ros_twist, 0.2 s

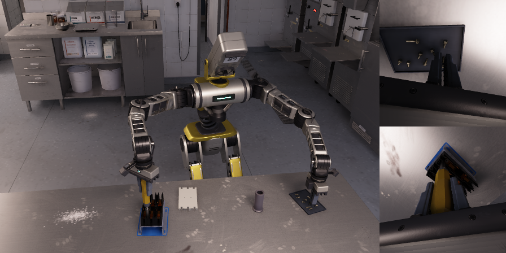R 532 -476 975, 0 0 -100, -78 -63 0, 28. L 593 257 799, 0 0 -100, 98 -18 0, 6. Base. Camera 1615 -610 1864, -84 24 -49, 28 96 0

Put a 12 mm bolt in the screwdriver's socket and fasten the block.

right_twist: {linear: {x: 0.001, y: 0.000, z: -0.002}, angular: {x: 0.00, y: 0.00, z: 0.00}}
right_gripper: {position: 0.000}
left_twist: {linear: {x: 0.000, y: 0.000, z: 0.000}, angular: {x: 0.00, y: 0.00, z: 0.00}}
left_gripper: {position: 0.008}
cmd_vel: {linear: {x: 0.000, y: 0.000}, angular: {z: 0.00}}
